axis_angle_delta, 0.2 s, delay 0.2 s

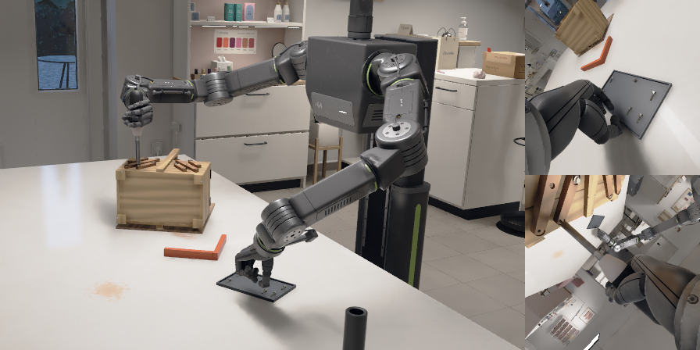R 634 -172 292, 78 60 -15, -62 77 -15, 0, tips 13 39 102, 17 47 104, 4 28 97, -11 39 103, -24 40 91. L 510 323 25, 0 0 -100, -11 99 0, 3, tips 14 -28 90, 15 -51 92, 5 -37 62, -9 -34 55, -18 -33 50. Base. Camera 1152 1484 622, -47 -84 -26, -88 48 4

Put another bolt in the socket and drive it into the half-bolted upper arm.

right position: 0.0 0.0 -0.1; rotation: -0.81 0.58 0.00 0.1; thumb: -0.3 1.2 -0.5; index: 0.0 -0.9 -0.3; middle: 0.0 -0.1 0.0; little: 0.1 -0.1 -0.1
left position: 0.0 0.0 0.0; thumb: 0.0 0.0 0.0; index: 0.0 0.0 0.0; middle: 0.0 0.0 0.0; ring: 0.0 0.0 0.0; little: 0.0 0.0 0.0
base: 0.0 0.0 0.0
